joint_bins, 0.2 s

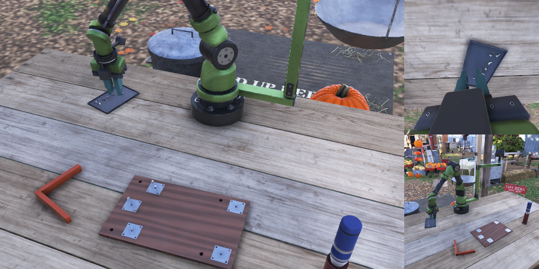R joints 42 23 -33 124 -7 44 -98, 75 -325 812, -16 -3 -99, 18 -98 0, 20. Camera 966 331 1502, -72 -29 -64, -36 93 -1

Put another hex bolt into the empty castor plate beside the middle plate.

146 126 130 135 121 111 94 55
